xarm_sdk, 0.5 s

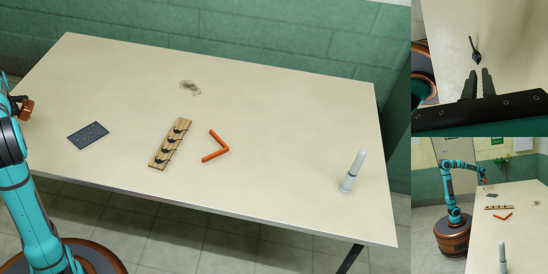R 305 499 71, 0 1 -100, 74 67 1, 12. Base. Camera -185 -755 1199, 59 39 -71, 60 -80 5
arm.set_servo_cartesian([305.4, 499.2, 70.7, 179.6, -0.2, 132.5])
arm.set_gripper_position(89)
base.move(0.0, 0.0, 0.0)

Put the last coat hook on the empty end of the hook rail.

arm.set_servo_cartesian([299.4, 505.9, 69.0, 179.7, -0.6, 132.9])
